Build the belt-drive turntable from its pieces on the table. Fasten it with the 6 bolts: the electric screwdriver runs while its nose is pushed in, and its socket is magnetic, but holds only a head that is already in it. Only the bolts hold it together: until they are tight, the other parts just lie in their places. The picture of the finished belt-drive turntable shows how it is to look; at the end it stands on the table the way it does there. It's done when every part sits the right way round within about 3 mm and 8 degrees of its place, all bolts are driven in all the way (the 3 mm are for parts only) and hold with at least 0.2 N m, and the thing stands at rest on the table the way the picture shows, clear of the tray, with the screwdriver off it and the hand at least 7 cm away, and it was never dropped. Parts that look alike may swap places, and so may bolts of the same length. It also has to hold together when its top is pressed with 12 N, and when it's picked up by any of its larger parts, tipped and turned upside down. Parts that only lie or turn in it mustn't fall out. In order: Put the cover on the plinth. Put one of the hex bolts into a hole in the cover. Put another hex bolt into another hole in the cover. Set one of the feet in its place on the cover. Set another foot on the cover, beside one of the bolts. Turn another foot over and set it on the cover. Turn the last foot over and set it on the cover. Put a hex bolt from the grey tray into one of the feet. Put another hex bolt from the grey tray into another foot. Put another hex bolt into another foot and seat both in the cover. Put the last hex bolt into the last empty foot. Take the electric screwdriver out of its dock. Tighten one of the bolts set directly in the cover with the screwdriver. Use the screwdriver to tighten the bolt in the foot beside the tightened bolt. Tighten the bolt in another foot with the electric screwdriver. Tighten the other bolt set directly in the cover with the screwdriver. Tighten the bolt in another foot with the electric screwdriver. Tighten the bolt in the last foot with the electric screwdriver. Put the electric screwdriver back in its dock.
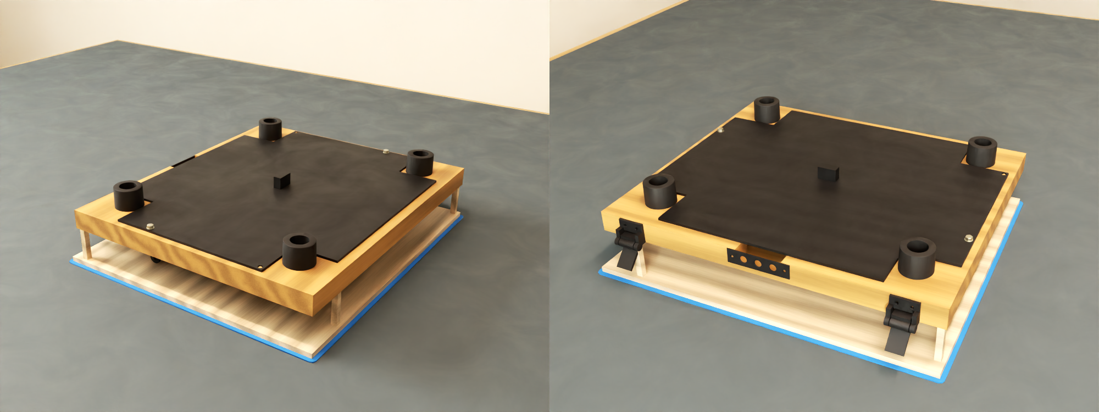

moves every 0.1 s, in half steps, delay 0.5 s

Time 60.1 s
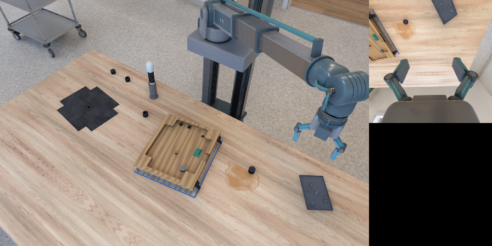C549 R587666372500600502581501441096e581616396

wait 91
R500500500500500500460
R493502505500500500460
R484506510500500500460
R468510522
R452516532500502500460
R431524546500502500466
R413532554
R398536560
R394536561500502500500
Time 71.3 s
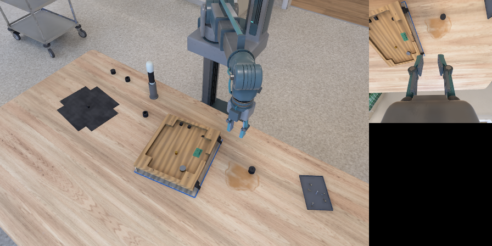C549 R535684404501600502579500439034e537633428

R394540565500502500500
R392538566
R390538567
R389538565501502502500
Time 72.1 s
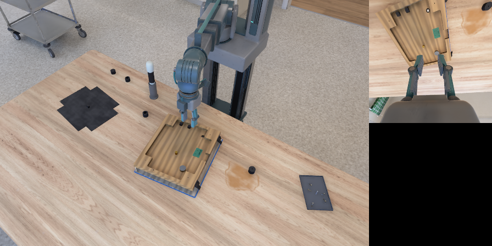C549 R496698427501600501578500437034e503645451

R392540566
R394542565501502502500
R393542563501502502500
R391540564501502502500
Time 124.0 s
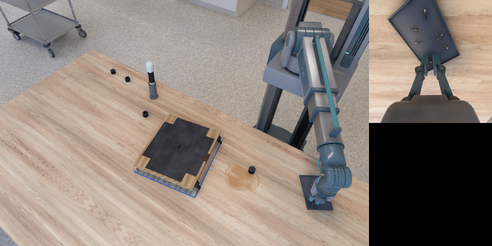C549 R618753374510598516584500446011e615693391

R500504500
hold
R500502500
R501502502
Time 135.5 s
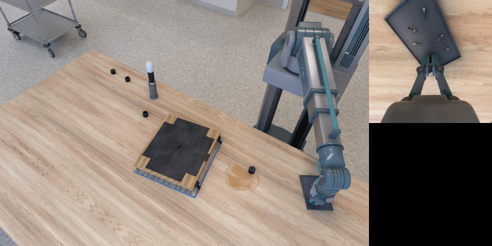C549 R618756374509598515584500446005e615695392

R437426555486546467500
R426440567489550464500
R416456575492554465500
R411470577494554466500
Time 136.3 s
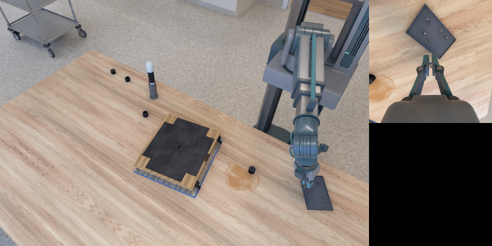C549 R606735384535593496558475422005e593680411

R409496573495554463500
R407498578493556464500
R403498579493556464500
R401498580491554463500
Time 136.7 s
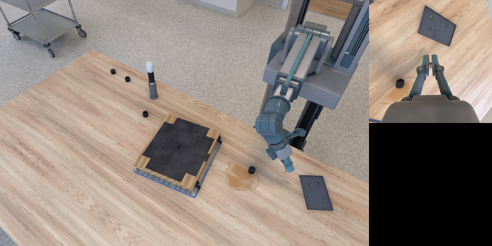C549 R590731397550584479524463410005e575681432

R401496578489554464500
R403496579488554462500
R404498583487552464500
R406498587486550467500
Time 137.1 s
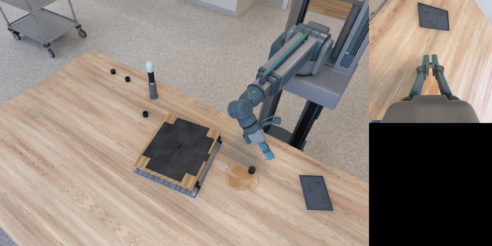C549 R574730410557572459486460410005e560686453

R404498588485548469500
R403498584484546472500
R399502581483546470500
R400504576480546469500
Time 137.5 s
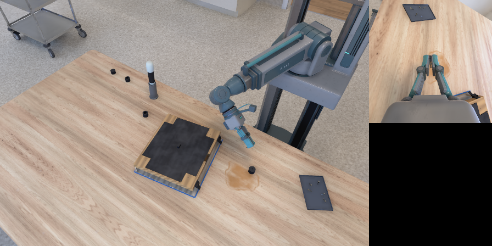C549 R556729424554555436448462423005e548693474

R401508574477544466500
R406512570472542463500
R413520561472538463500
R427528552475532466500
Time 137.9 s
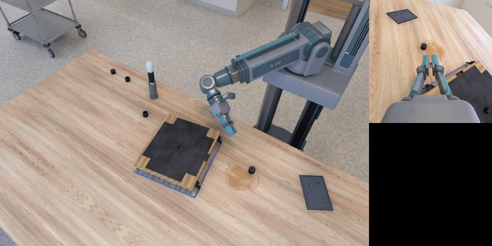C549 R539729440541539418422469446005e540700494

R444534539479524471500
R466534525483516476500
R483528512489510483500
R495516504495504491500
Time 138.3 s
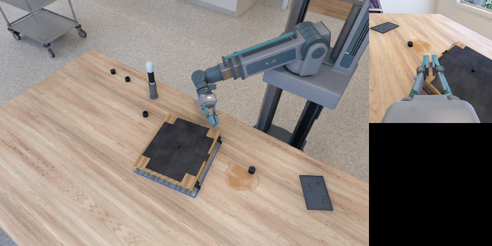C549 R522730453523520405406481473005e534709510

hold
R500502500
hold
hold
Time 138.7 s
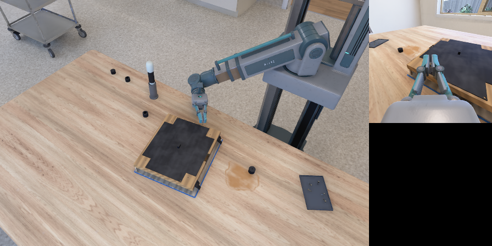C549 R512735461510503401401497490005e530722518

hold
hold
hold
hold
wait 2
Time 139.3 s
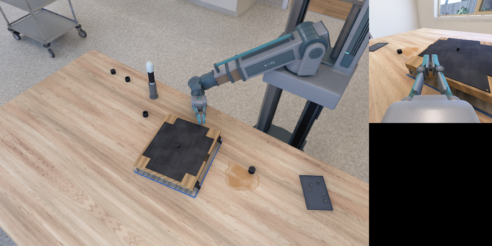C549 R511737461508500400400500492005e530725519

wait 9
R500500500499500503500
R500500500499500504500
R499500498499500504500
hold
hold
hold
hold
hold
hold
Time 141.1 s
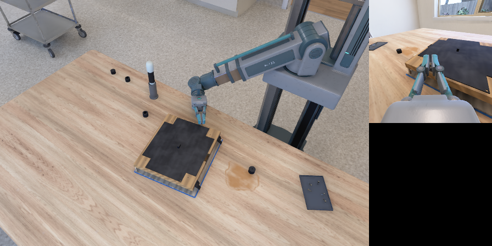C549 R511737461508500400400498492005e530725519

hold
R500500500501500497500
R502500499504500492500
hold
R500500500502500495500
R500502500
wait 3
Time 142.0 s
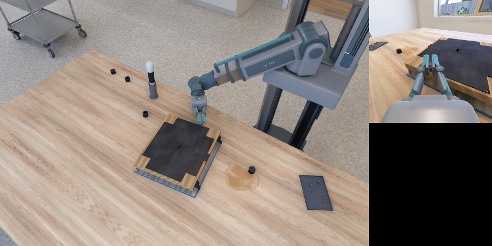C549 R511737461508501400400500492005e530724519

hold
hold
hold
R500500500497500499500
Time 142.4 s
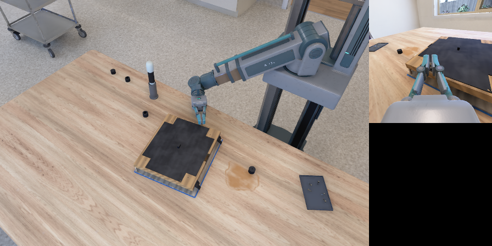C549 R511738461508502400400502492005e530724519

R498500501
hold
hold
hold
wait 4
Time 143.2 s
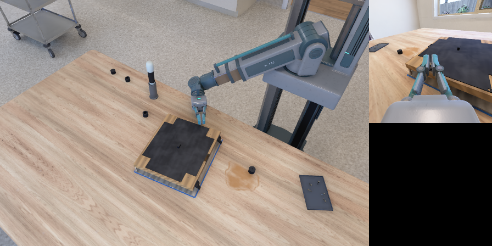C549 R511738461508501400400503492005e530725519

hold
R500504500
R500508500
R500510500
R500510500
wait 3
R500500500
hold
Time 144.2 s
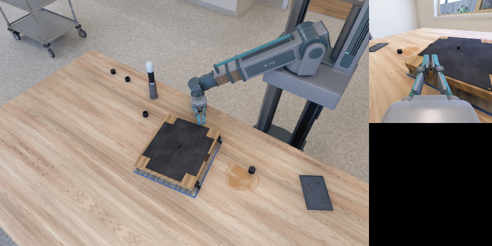C549 R511739461508501400400502492005e530726519

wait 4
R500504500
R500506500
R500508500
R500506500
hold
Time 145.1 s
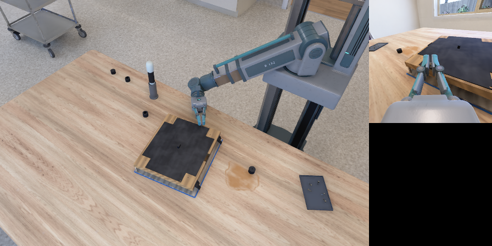C549 R511739461508501400400503492005e530726519

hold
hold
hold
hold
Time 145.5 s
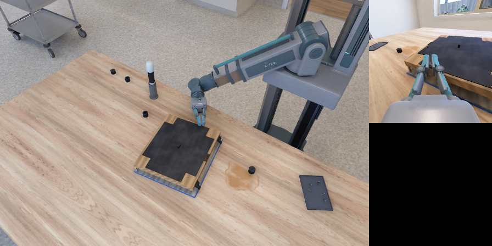C549 R511740461508501400400503492005e530727519

hold
hold
R500500500500500500505
hold
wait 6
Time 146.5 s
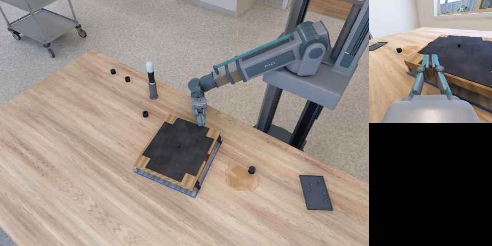C549 R511741461508501400400503492009e530727519

hold
hold
hold
hold
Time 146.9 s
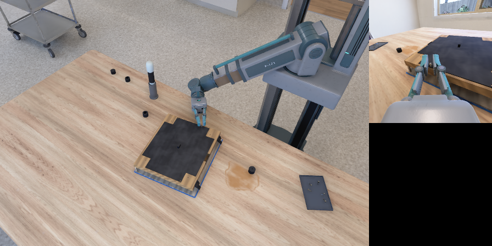C549 R511741461508501400400503492011e530727519

hold
R500494500500500500519
R500486500
R500480500
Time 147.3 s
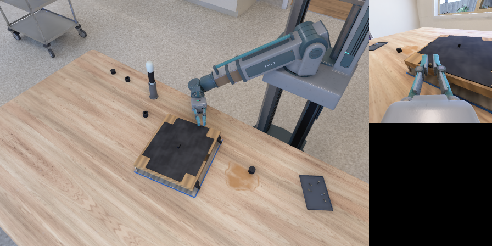C549 R511741461508501400400503492011e530727519

R500482500
R500486500
hold
hold
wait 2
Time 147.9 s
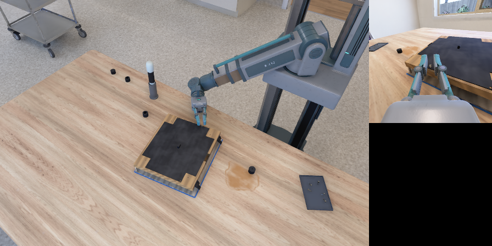C549 R511739461508501400400503492021e530726519

hold
hold
hold
hold
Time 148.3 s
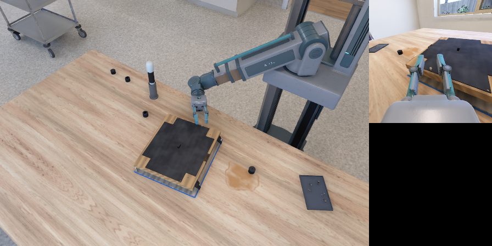C549 R511737461508501400400503492030e530724519

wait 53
R500498500
R501488497505498507500
R508476493512492515500
R533478469519482523500
R562488442524472525500
R584500421527464527500
R594508413527458527500
R597512416525454529500
R600516417526452531500
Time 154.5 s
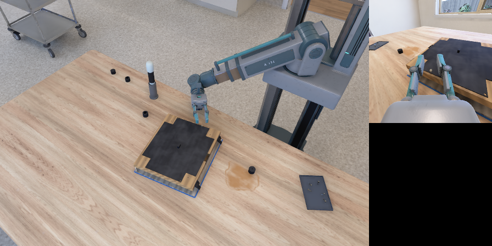C549 R512735460511505401401498489030e530721518

R603516421525448535500
R606516422524446536500
R606518428522444537500
R605518432520444538500
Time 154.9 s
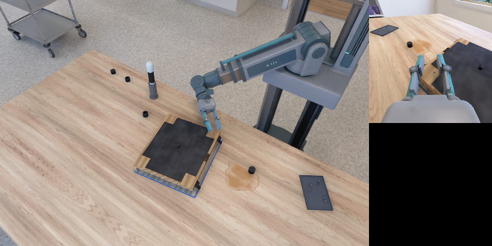C549 R526734447529523407407485467030e533712506

R606520434517444536500
R606522434515442537500
R609520437513442536500
R611516443511440536500
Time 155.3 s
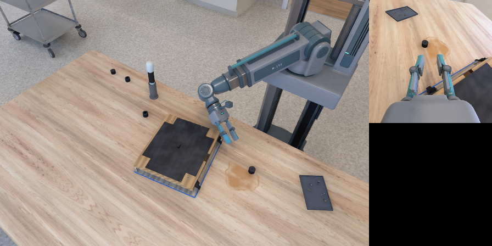C549 R544737433548544425426475438030e539705488

R613514449511440536500
R613514453508440535500
R612514458508440535500
R612514462506440534500
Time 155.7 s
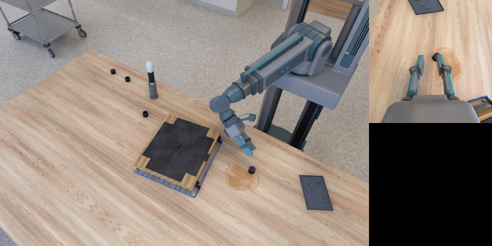C549 R563741421558563449458470414030e549699468

R611512465506440534500
R609512467503440533500
R611512467503440533500
R611512467503438531500
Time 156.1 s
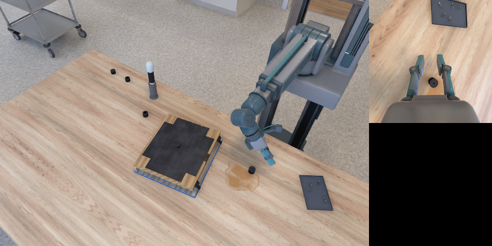C549 R582743412556579475498471404030e565694449

R612510468502440529500
R608510470501440527500
R599514473501446527500
R583520477502452525500
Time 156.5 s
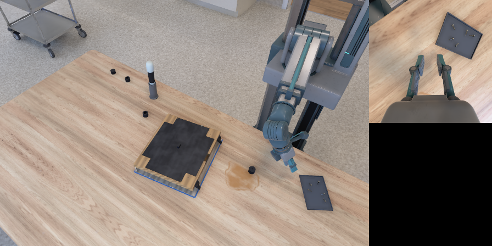C549 R602746406544590496538478410030e585691434

R558522484501462521500
R530520489502474516500
R513512495501484510500
hold
